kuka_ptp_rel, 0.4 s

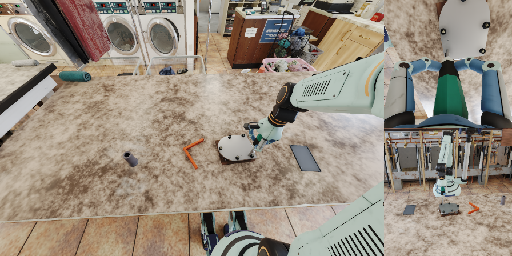R joints 17 -1 121 7 50 12, 339 -93 155, 0 3 -100, 84 -54 -2, 28, tips 0 -22 132, 20 10 133, -19 12 132. Torso joints 155. Base. Camera 57 207 639, 62 -3 -79, -4 -100 0

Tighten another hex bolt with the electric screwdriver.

PTP_REL {A1 0.23, A2 0.14, A3 0.13, A4 0.08, A5 -0.24, A6 -0.30}
GRIP(13.7)
